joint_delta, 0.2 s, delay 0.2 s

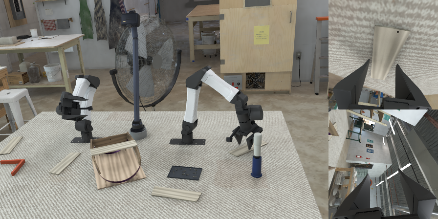R joints -11 -33 164 -82 28 102, 270 -166 295, 51 80 31, -52 0 86, 75. L joints -72 9 115 47 107 59, 144 605 30, -23 24 -94, -74 -67 1, 69. Camera 1658 535 852, -91 -20 -37, -18 98 -8

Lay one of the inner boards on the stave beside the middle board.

L491508516467500490501
